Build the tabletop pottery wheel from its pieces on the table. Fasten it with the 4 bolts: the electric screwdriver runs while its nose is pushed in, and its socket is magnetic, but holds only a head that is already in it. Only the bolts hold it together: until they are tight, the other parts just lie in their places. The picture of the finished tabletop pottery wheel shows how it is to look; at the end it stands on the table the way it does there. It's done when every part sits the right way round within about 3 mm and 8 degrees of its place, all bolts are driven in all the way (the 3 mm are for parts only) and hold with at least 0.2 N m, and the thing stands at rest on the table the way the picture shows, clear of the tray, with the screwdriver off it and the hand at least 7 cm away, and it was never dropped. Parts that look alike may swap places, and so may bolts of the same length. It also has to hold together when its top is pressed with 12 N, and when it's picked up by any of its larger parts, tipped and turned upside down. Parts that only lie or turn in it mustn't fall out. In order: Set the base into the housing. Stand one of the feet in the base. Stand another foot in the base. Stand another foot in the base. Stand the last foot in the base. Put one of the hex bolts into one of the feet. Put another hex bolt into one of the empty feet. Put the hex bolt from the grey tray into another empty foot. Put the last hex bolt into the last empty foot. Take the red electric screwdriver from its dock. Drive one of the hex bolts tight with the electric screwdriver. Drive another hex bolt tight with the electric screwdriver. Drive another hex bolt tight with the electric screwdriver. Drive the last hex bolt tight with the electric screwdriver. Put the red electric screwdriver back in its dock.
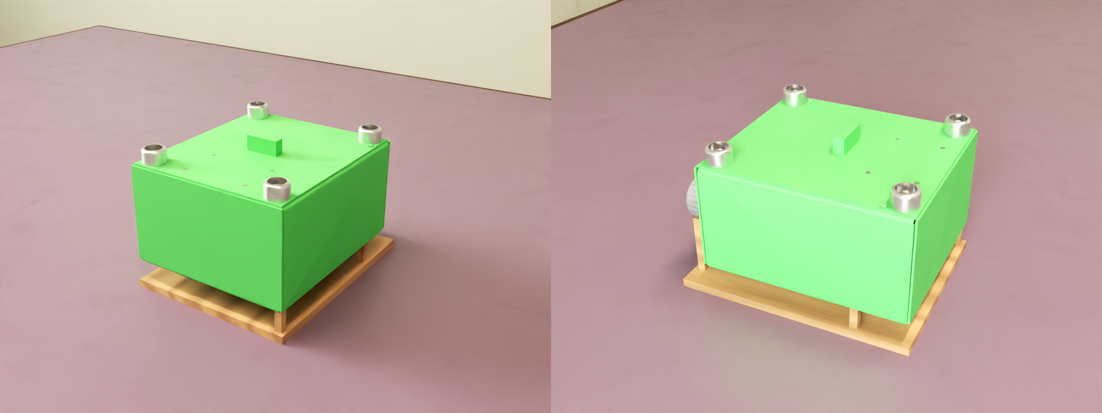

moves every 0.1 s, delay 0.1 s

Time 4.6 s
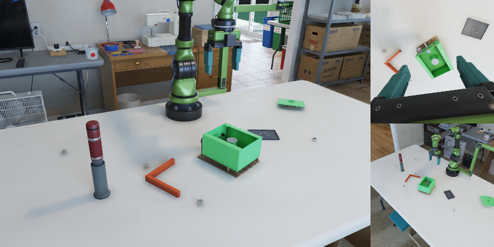C526 R533570498500600500590500543094e503512569

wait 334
R503499501
R507498502500499500500
R516497505500497501500
R528496508500496501500
R539496512499495501500
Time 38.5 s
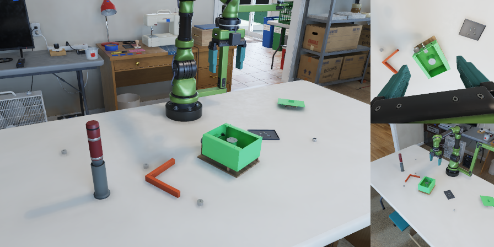C526 R538569499499600500589501546094e504512569

R545496516499493501500
R547496520499493501460
R547498523499493501460
R546501525499493501460
R545503526500493501460
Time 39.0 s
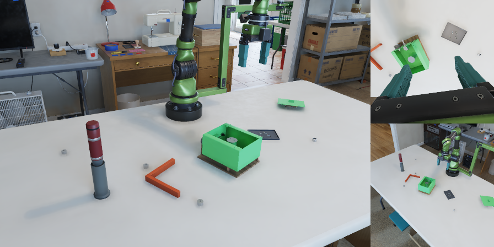C526 R566567511497600498582504557073e510513564

R544504528500493500460
R544505530499493500468
R542506531499493501500
R540508532499493501500
R538509534499493500500
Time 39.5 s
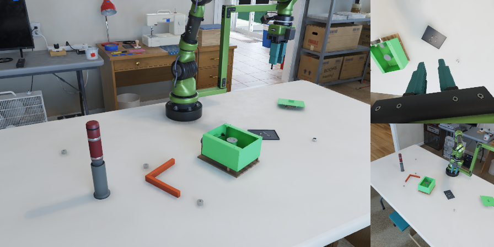C526 R589571527495600496573507568026e520515560

R536509536499493500500
R535510536499493501500
R534513537499493501500
R532516538499493501500
R530517539499493500500
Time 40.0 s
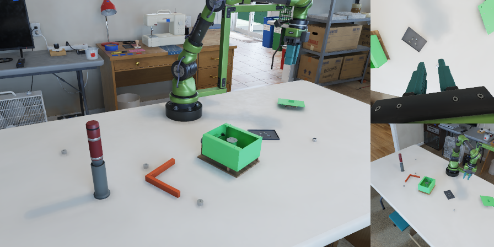C526 R608577547493600493564510576026e534520559

R528518539499493500500
R526519540499493500500
R524520541499493500500
R522522540499493500500
R520525539499493501500
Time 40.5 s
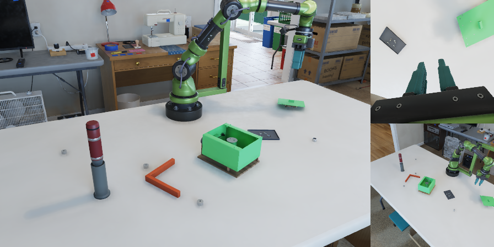C526 R621587567493599490554512583026e546526563

R520527539499493501500
R519528540499493500500e526523510
R516530540499493500500e526527506
R514532539499493500500e526530506
R513535538499493500500e525532508
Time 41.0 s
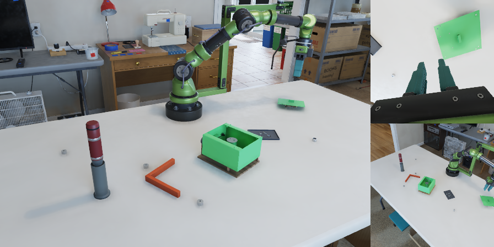C526 R631604591493599486541515590026e563542570

R511537534499493500500e523533508
R509538530499494500500e520534507
R507536523500495500500e516532505
R505532516500496500500
R503525509
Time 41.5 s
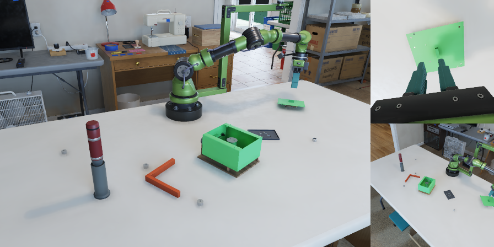C526 R636622605494599484532517593026e572557574

R501516503
R500508500
hold
hold
hold
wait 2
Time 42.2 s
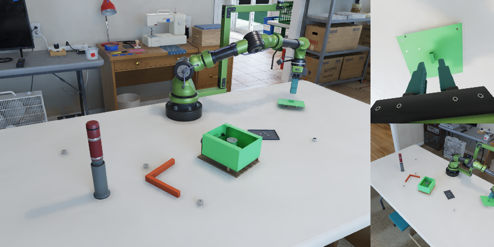C526 R636628606494599484531517593026e574561574

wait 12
R500502500
R500505500
R499509499
R499513498499499500500
R499516498
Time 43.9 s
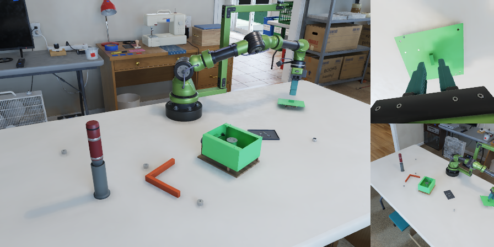C526 R636632606494598483531517594026e575562574

R499517498500500500500
R499514498
R499511498
R499507498
R500504499500500500474
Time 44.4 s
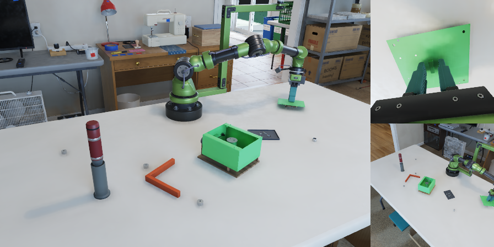C526 R635638605494598483531518594026e575565573

R500502500
hold
hold
hold
hold
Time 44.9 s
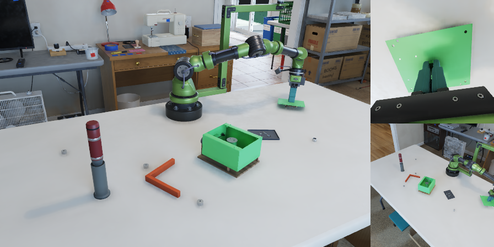C526 R635639605494598483531518594007e576565572

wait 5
Re494484518
hold
hold
hold
hold
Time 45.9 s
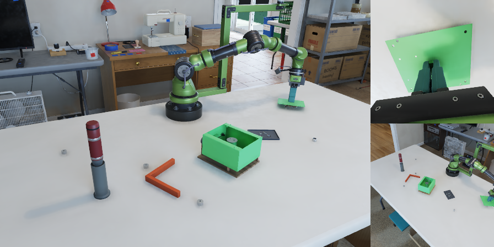C526 R635639605494598484531517594007e574561577

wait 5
R500498500
R500495500
R500489498
R499482495500499500500
R498476485500496500500e494485485
R497473475501494500500
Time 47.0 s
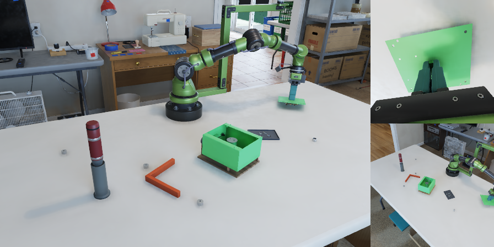C526 R635635604494598484530517594007e573558576

R495473465501493500500
R493474458501491500500
R491477454501490500500
R489479454502491500500
R487481454502491500500
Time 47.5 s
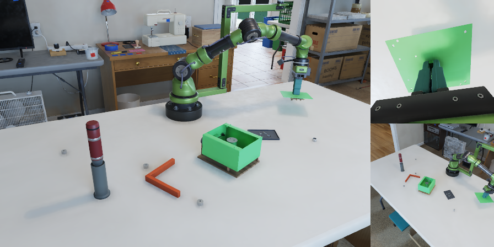C526 R631620582498599485514515598007e562543557

R485482454501490500500
R482484453501490501500
R481486452501491501500
R479488453501491500500e471487475
R478489454501490500500
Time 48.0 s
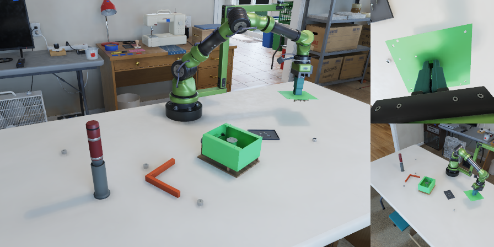C526 R622612556500599488496512599007e547534543

R476491454501490501500
R475492455501491501500
R473493456502491500500
R471493457502490500500
R470493459501490501500
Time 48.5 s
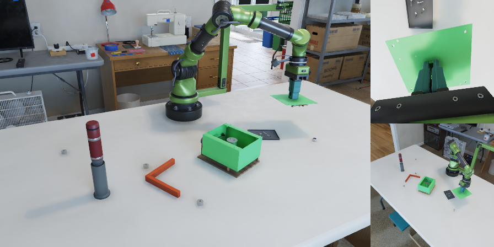C526 R608608531502600492477509597007e530528535

R469493460501491501500e472495490
R468494461501491501500
R467496460501490501500
R467497461501490501500
R465498463501490501500
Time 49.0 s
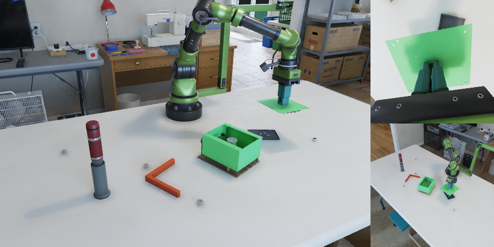C526 R592605511503600494461506592007e518526531

R464498465501490501500
R463498466501491501500e476501494
R461499468501491501500
R458502469501490501500
R456503470501490501500
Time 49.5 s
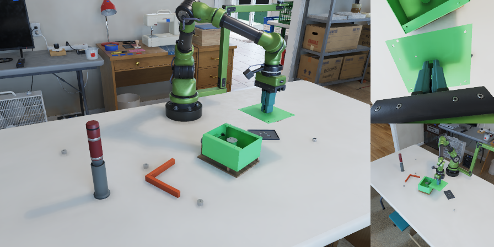C526 R570604491502600497444503582007e502526529

R455504471501490501500
R458506475501491501500
R463510479501492501500e481506494
R472514485501494501500
R482516490500496501500
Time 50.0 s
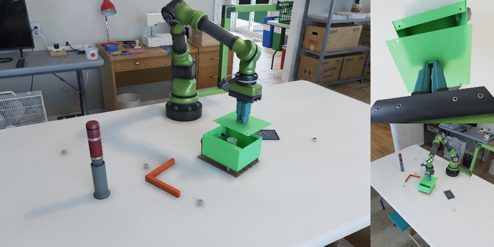C526 R547609477501600500430501572007e491528526

R491515495
R496512499
R499508500
R500504500
hold
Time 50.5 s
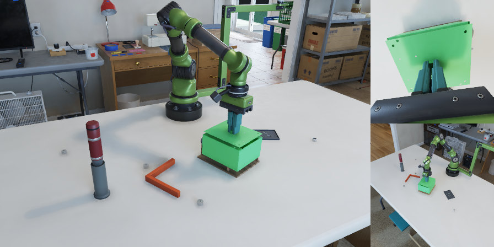C526 R544616475500600500429500570007e490530524

R500500500
hold
hold
hold
hold
hold
hold
hold
R500500500
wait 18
R499500500
R499500499
hold
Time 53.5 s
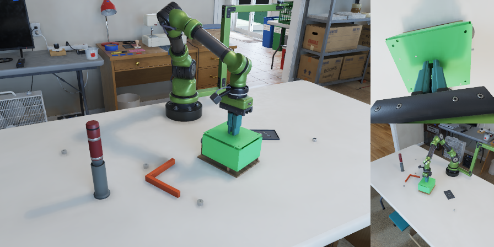C526 R543616475500600500429500570007e490530524

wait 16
R500499499
hold
hold
hold
Re505496503
hold
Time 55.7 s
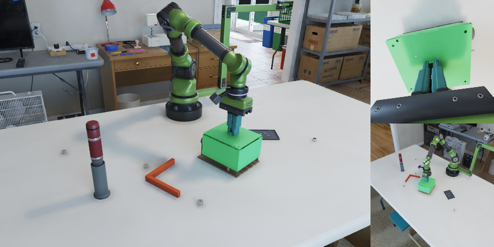C526 R543616475500600500429500570007e490530524

hold
hold
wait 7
R500499501
hold
hold
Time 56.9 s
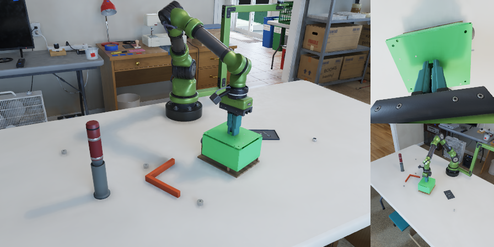C526 R543616475500600500429500570007e491530525

hold
hold
Re504498502
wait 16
R500500501
R500500501500499500500
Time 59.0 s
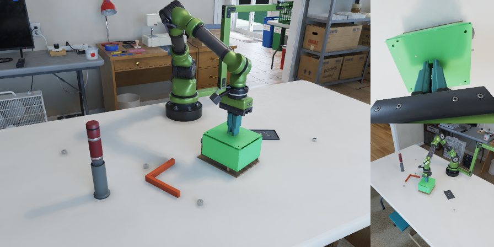C526 R543616475500600500429500570007e492529526

hold
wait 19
R500500500
R500502500
R500503500
R500503500
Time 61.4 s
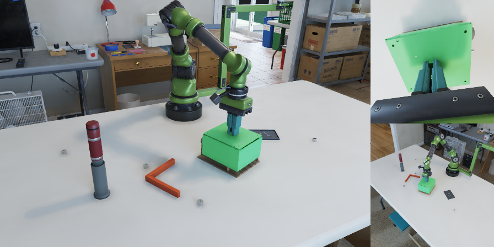C526 R543617475500600500428500569007e492529525

R500504501
hold
hold
R499502501
R499503501
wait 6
Re513493507
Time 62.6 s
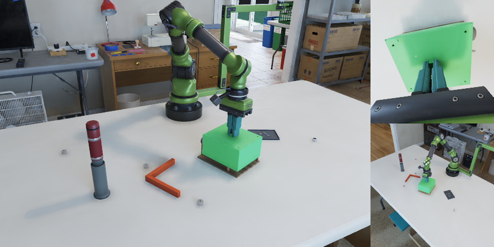C526 R544617475500600499428500570007e492529525

hold
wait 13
R499502501
R499503501501500500519
hold
hold
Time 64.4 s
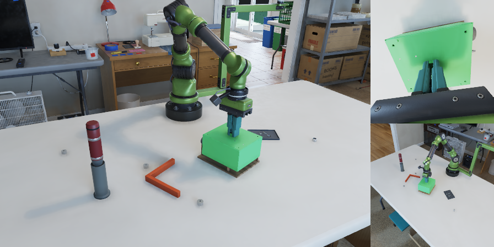C526 R543618475500600500428500570008e495527527

hold
hold
R500500500500500500500
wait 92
R500498500
R500495499500501500500
R498490495500505500500
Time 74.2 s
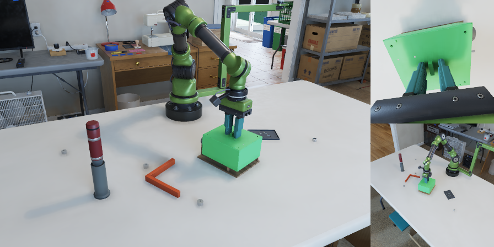C526 R543617475500600500428500570026e495527527

R495487491500511500506
R492487485500519499500
R489488479501527499500
R486492474501533499500
R485496471500536498500
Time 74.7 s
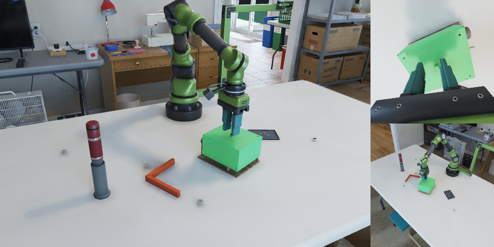C526 R539611467501600501456500590032e496528526

R484499469500536498500
R484500468500536499500
R484502469500536499500
R484504470499536498500
R483506469499536498500
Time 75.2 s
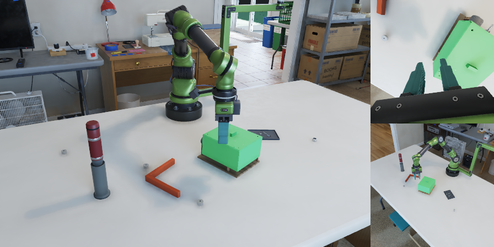C526 R531611452504600499517500599032e497533520

R484508469499536499500
R484511471499536499500e501518484
R485514472498536499500
R485517473498536499500
R487519475498535499500
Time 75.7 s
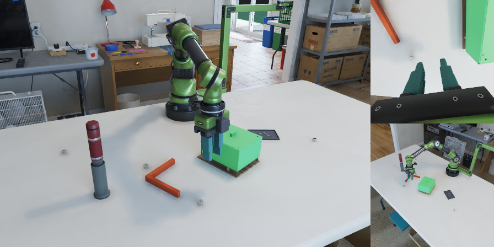C526 R522617434504600494580500560032e499544510

R487521477498535499500
R489523479498534500500
R491523483498529500500
R494521487499523500500
R495516492499515500500
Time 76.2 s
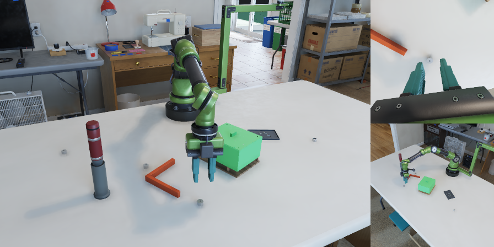C526 R516629423500599490600500504032e502556503

R498510497499507500500
R499505499
R500502499500501500500
hold
hold
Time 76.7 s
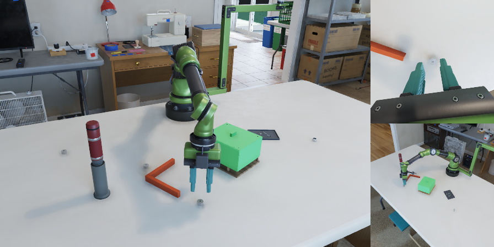C526 R515633422499599489600500493032e502558503

hold
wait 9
R500502500
R500505500
R500510501
R500513501
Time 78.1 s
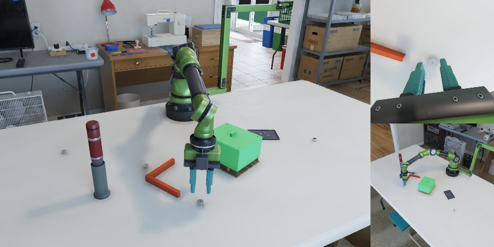C526 R515635422499599489600500493032e502558502

R500515500
R500515500
R500512500
R500509500
R500506500
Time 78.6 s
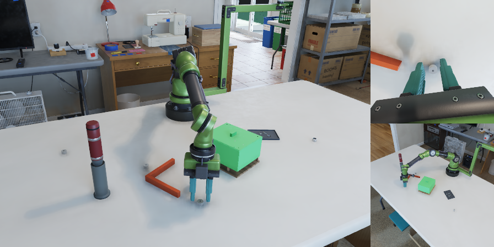C526 R515642422499599489600500493032e502561501

R499504501
hold
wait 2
R501500500500500500468
hold
hold
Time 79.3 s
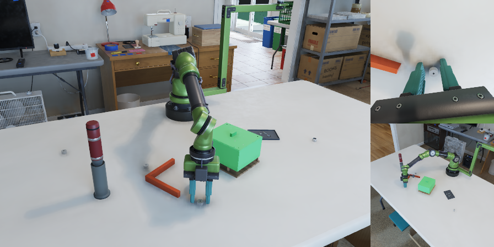C526 R515643422499599489600500493031e502561501

hold
hold
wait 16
R500498500
R500495500500501500500
R501488501500506500500
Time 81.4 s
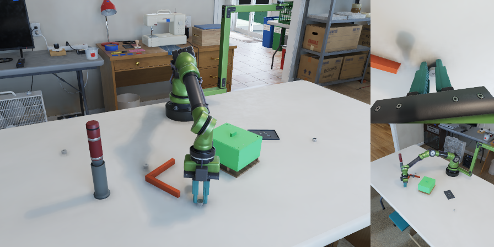C526 R515642422499599489600500493017e502561501

R503480503500512500500
R506474506500521500500e504484507
R509472509500529500500
R511472512501533499500
R512473515503534498500
